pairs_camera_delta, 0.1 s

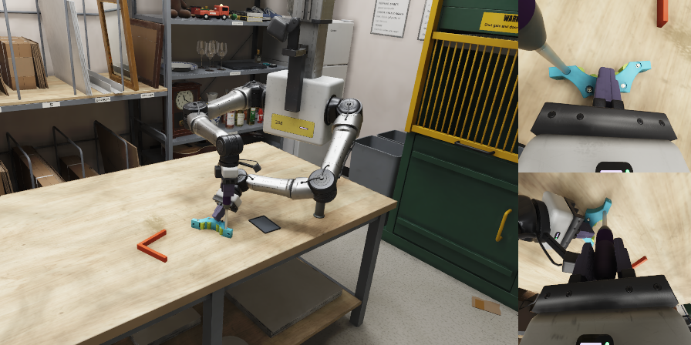R -112 65 1475, -7 92 39, 22 40 -89, 29. L -160 167 1569, -50 79 -36, -81 -28 51, 0. Base. Camera 834, 7 -92 -39

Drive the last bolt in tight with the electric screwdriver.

R: position x=+0 y=+5 z=+5 rotation rx=-0.1 ry=+0.0 rz=+0.1 grip=-29 | L: position x=+2 y=+6 z=+4 rotation rx=+0.4 ry=+0.1 rz=-0.5
